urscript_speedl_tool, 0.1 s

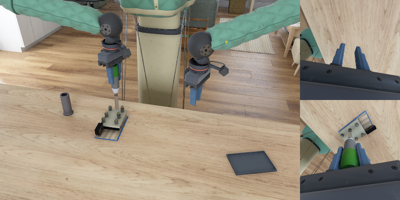R -137 501 900, 0 100 0, -56 0 -83, 31. L 164 535 808, 0 100 0, -56 0 -83, 26. Base. Camera 721, 0 55 83, 100 0 0

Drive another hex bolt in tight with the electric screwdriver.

speedl(in_tool([0.018, 0.011, 0.018, 0.00, 0.00, 0.00]), a=5) # right
rq_move(255) # right
speedl(in_tool([0.000, 0.000, 0.000, 0.00, 0.00, 0.00]), a=5) # left
rq_move(194) # left
set_base([0.000, 0.000, 0.00])
